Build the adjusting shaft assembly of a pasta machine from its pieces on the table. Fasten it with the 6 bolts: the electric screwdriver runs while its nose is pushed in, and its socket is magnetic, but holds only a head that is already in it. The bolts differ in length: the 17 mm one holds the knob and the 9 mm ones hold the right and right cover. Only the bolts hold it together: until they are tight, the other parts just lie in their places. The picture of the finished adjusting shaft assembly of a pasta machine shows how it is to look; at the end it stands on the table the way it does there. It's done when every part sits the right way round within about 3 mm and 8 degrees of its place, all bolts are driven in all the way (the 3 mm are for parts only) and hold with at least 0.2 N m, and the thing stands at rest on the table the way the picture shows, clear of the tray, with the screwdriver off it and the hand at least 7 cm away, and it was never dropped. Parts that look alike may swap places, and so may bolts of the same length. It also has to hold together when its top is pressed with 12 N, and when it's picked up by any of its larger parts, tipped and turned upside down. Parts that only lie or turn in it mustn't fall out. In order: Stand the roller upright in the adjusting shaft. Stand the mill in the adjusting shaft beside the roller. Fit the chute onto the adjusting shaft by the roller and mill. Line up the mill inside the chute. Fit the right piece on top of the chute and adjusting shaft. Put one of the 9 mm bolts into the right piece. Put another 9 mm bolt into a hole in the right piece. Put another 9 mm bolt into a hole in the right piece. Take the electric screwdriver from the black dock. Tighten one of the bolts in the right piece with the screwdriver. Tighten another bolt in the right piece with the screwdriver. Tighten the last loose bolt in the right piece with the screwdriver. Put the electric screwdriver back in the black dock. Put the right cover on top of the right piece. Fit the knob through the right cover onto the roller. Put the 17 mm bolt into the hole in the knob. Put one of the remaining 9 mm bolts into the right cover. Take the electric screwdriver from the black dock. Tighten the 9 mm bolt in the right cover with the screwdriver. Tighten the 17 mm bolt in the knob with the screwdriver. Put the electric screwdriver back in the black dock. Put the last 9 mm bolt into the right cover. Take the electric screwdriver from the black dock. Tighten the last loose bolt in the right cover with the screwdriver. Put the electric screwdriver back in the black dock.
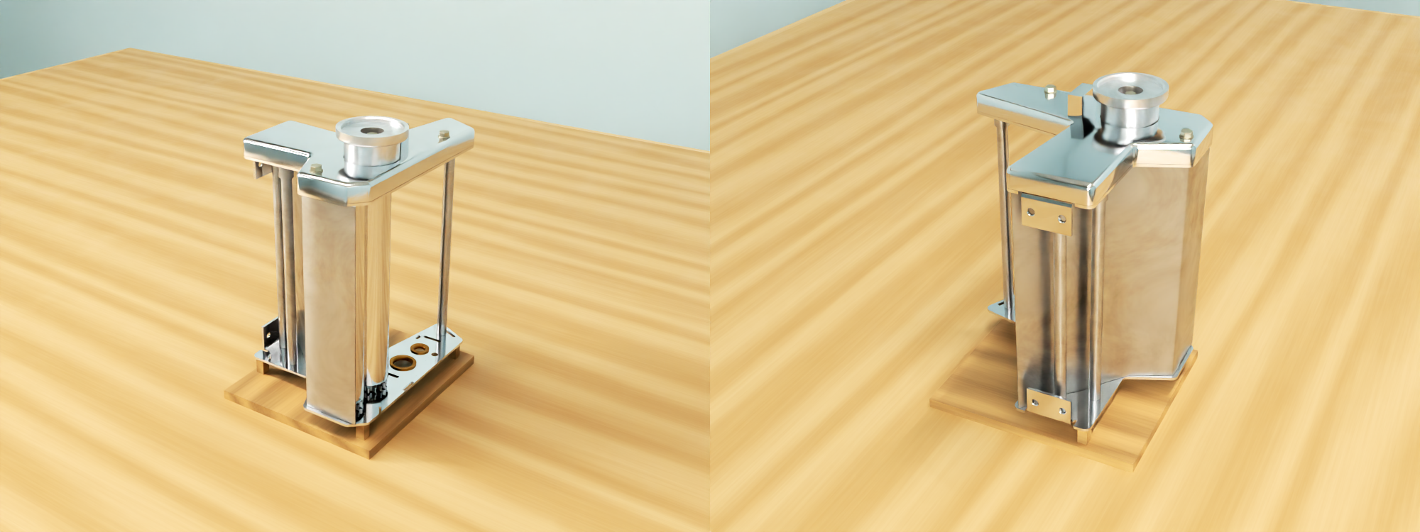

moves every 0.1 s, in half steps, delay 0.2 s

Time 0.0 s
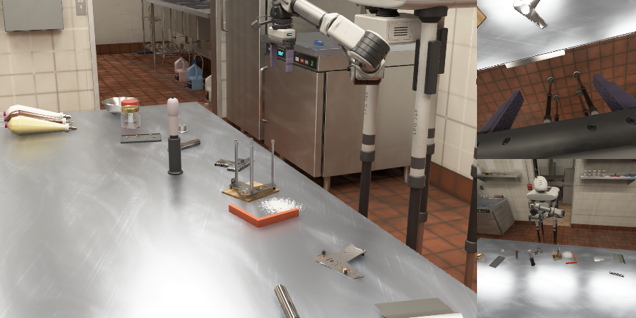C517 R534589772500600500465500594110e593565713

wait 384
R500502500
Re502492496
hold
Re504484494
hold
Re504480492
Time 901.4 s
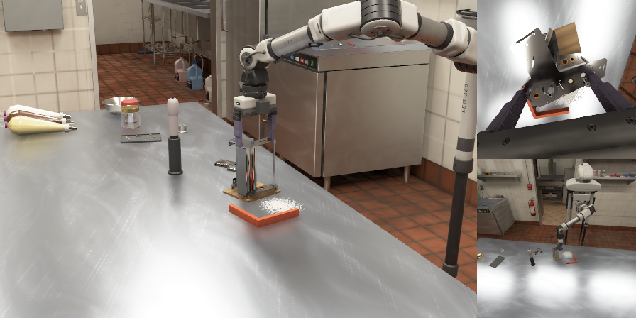C517 R510623675500600499582500558099e580533628

R502510498502498496500
hold
R502508500502498498500
hold
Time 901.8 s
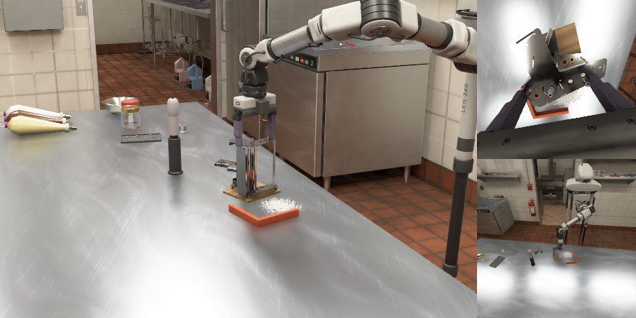C517 R510623675500600500581500559099e580533628

R502506500500498498500
R502506500500498498500
hold
R502504500502498498500
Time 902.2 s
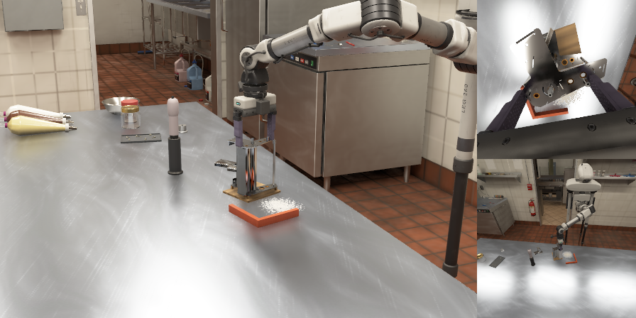C517 R510623675500600500580500559099e580533628

hold
R502504500500496498500
hold
hold
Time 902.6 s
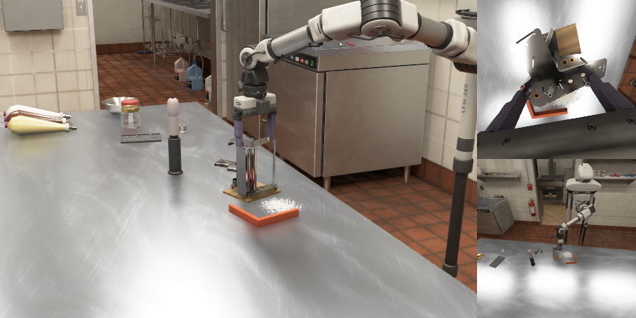C517 R510623675500600500580500560099e580533628

R500502500
R500502498502498498500
hold
R500500498500498500500
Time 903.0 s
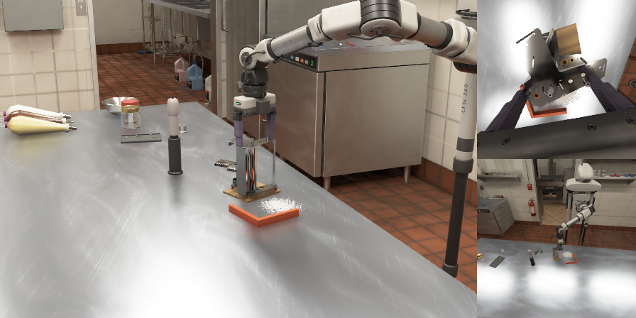C517 R510623676501600500579500561099e580533628

hold
hold
hold
hold
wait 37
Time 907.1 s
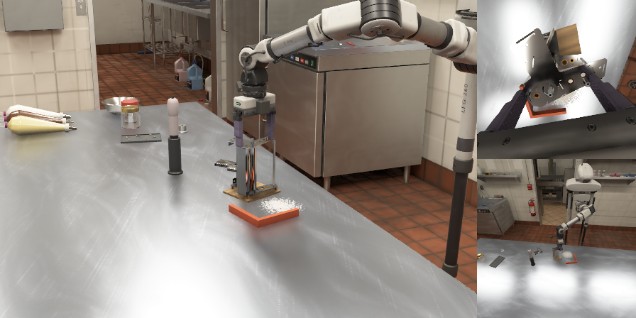C517 R510623675501600500578499562099e580533628

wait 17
R502500500500498500500
hold
R502498500
R502498500500498498500
R502496500
hold
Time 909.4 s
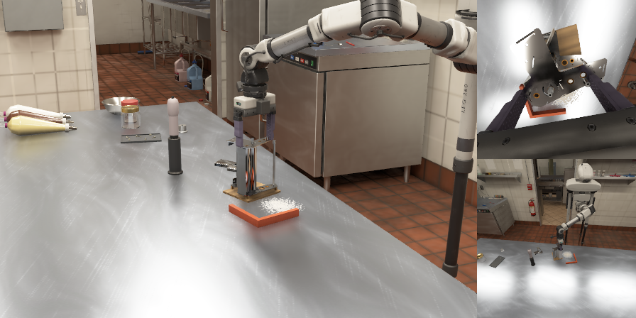C517 R510623675501600500578500563099e580533628

hold
hold
hold
hold
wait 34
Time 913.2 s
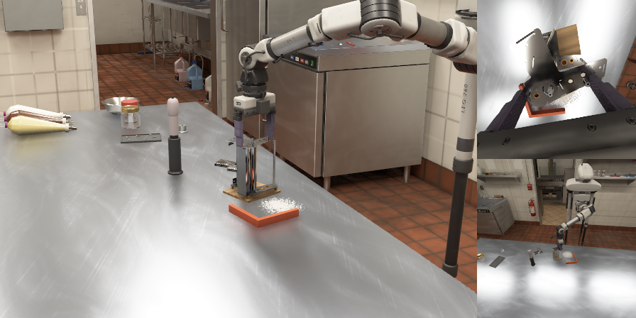C517 R510623675501600500577499563099e580533628

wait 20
R500498500
R500496500
hold
hold
R500498500
hold
hold
hold
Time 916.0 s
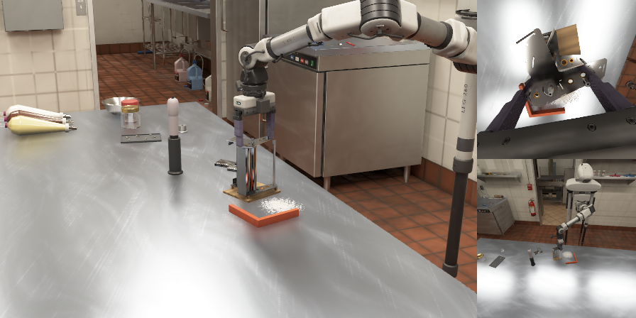C517 R510623675501600500577499563099e580533628

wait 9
R500500500500504500500
R500500500500508500500
R500498500500510500500
R500498500500510502500
R500500500500508502500
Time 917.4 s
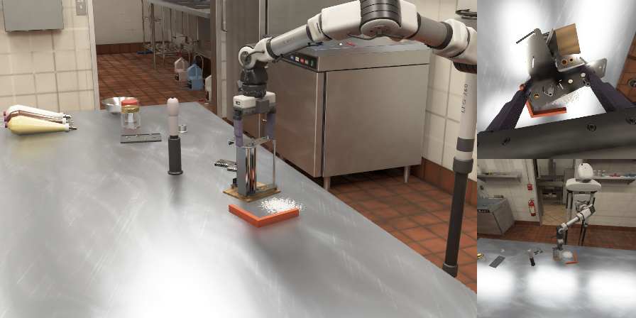C517 R510623675501600500580499560099e580533628

R500500500500508500500
R500498500500510500500
R500498500500508500500
R500498500500508500500
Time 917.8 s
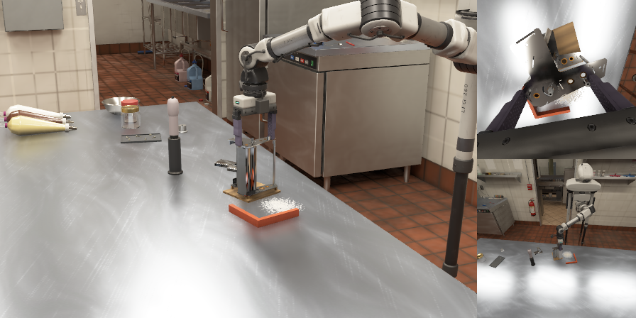C517 R510623675501600500584499555099e580533628

R500500500500508500500
R500500500500510500500
R500500500502510500500
R500498500502508500500
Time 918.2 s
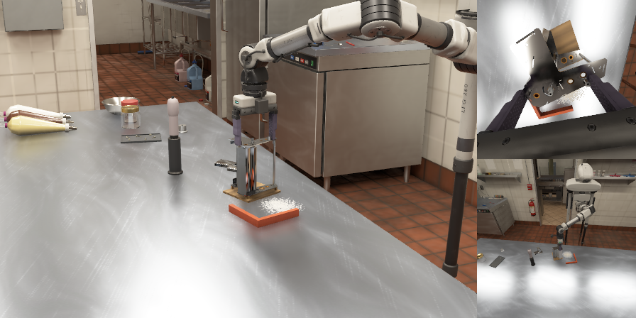C517 R510622675501600499587499549099e580533628

R500498500500506500500
hold
hold
hold
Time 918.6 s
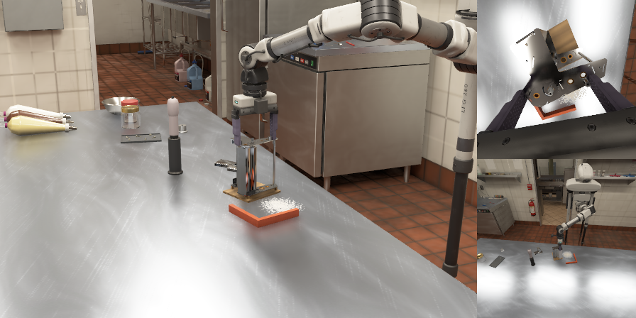C517 R510622675501600500590499544099e580534627

hold
hold
hold
hold
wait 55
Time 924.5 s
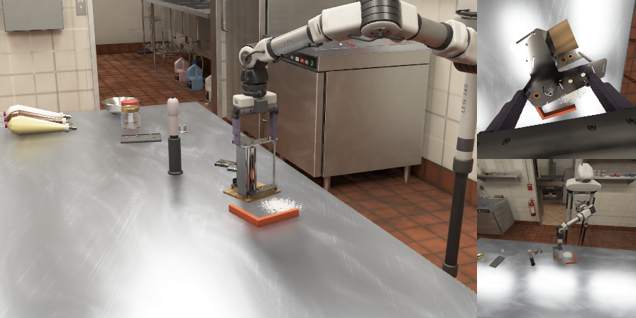C517 R510622675501600500590499544099e580534627

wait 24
R500500500
hold
hold
hold
hold
hold
hold
hold
hold
hold
hold
hold
hold
hold
hold
hold
hold
hold
hold
R500498500
R500496500
R500494500
R500494500
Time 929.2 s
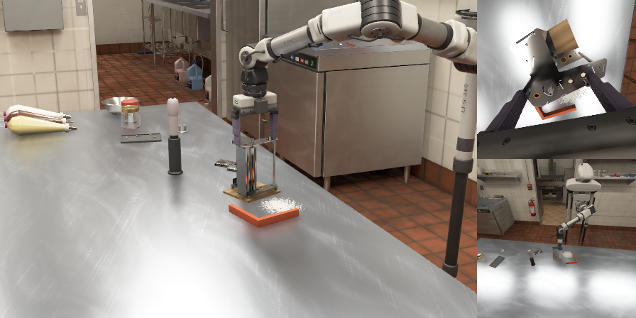C517 R510622675501600500590499544099e580534627

R500494500
hold
R500496498
R500494498
